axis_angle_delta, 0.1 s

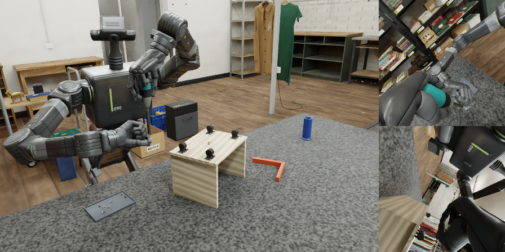R 521 -89 215, 40 89 -22, -91 41 2, 0, tips 18 39 106, 19 52 108, 6 44 67, -10 42 59, -21 40 54. L 523 -104 377, -2 1 -100, 11 99 1, 29, tips 14 -21 124, 24 -64 126, 7 -65 125, -10 -43 56, -22 -42 51. Base. Camera 1336 -492 600, -77 53 -35, 57 82 -4

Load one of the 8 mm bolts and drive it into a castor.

right position: 0.0 0.0 0.0; gripper: 0.1; thumb: 0.0 0.2 -0.2; index: 0.1 -0.3 -0.2; middle: 0.0 0.0 0.0; ring: 0.0 -0.1 0.0; little: 0.0 0.0 0.0
left position: 0.0 0.0 0.1; gripper: 1.4; thumb: 0.2 -2.7 -0.8; index: -0.2 1.4 -0.4; middle: -0.1 1.2 -0.5; ring: 0.0 0.0 0.0; little: 0.0 0.0 0.0
base: 0.0 0.0 0.0
